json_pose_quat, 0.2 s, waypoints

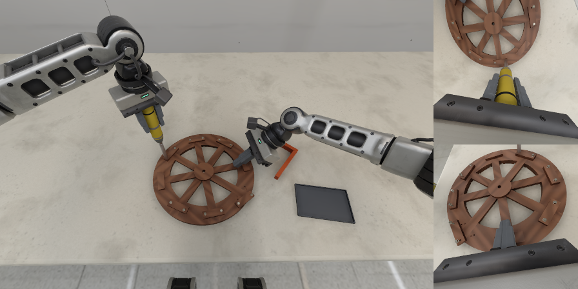R 433 -65 26, -15 66 -74, 97 23 0, 0. L 456 163 177, 1 0 -100, -60 80 -1, 30. Base. Head 0 53. Camera 113 0 545, 60 0 -80, 0 -100 0
{"right": {"position": [0.433, -0.065, 0.026], "rotation": [0.285, -0.577, -0.731, -0.227], "gripper": 0.000}, "left": {"position": [0.456, 0.163, 0.177], "rotation": [0.005, -0.317, 0.948, -0.002], "gripper": 0.030}, "base": [0.000, 0.000, 0.000], "head": [0.001, 0.925]}

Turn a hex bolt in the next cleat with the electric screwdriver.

{"right": {"position": [0.431, -0.065, 0.019], "rotation": [0.283, -0.578, -0.732, -0.222]}, "left": {"position": [0.439, 0.158, 0.206], "rotation": [0.002, -0.316, 0.949, -0.001], "gripper": 0.020}, "head": [0.000, 0.925]}
